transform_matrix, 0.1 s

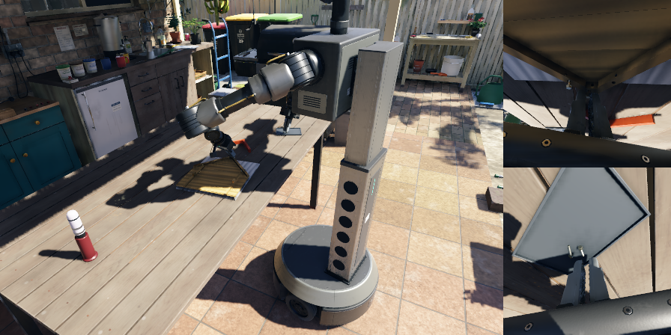R 430 -246 33, 1 41 -91, -100 3 0, 7. L 467 180 47, 0 -56 -83, 100 0 0, 6. Base. Camera -474 1141 767, 56 -65 -51, -78 -63 -4
right matrix: -0.023 -1.000 0.013 0.430 -0.913 0.026 0.406 -0.246 -0.406 -0.003 -0.914 0.033; gripper: 0.007
left matrix: -0.003 1.000 -0.001 0.467 0.825 0.002 -0.564 0.180 -0.564 -0.002 -0.825 0.047; gripper: 0.006
base: 0.000 0.000 0.000

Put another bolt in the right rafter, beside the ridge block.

right matrix: -0.023 -1.000 0.013 0.430 -0.913 0.026 0.406 -0.247 -0.407 -0.003 -0.914 0.030; gripper: 0.009
left matrix: 0.033 0.999 -0.026 0.467 0.825 -0.042 -0.564 0.180 -0.564 -0.003 -0.825 0.047; gripper: 0.000
